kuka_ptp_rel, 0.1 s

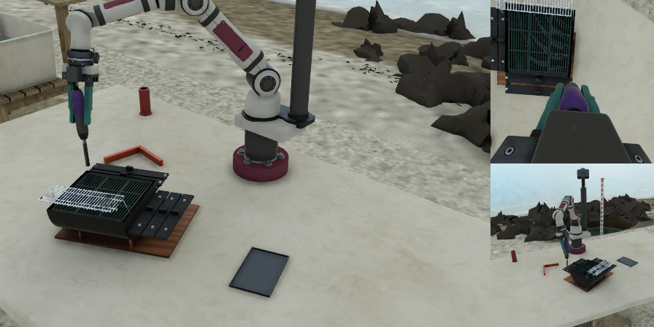R joints 34 35 69 -10 81 -86, 451 -238 247, 24 11 -97, 43 -91 0, 29. Camera 1178 902 839, -68 -55 -49, -64 77 1

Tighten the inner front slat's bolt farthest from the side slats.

PTP_REL {A1 0.10, A2 -0.34, A3 1.08, A4 0.84, A5 -1.39, A6 0.04}
GRIP(0.0)
